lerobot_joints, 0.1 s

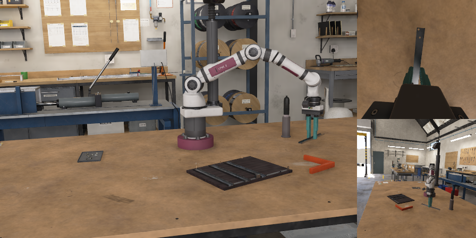R joints -67 57 66 -18 66 -76, 205 479 58, 0 1 -100, 82 57 1, 17. Camera 1698 -378 447, -97 17 -18, 18 98 -3
{"j1.pos": -66.7, "j2.pos": 57.0, "j3.pos": 66.0, "j4.pos": -18.2, "j5.pos": 66.3, "j6.pos": -76.2, "grip.pos": 22}

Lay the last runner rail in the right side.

{"j1.pos": -62.7, "j2.pos": 52.4, "j3.pos": 74.1, "j4.pos": -17.4, "j5.pos": 62.6, "j6.pos": -69.8, "grip.pos": 0}
